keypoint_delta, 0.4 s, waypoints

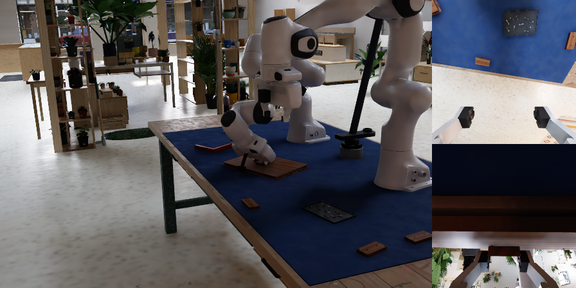R 167 577 1841, 47 77 43, -69 1 73, 36. L 171 280 1350, 0 100 0, 48 0 -88, 80. Camera 610, -1 26 97, 100 3 0

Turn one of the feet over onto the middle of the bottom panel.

R499501499511498491492499511 L500500500
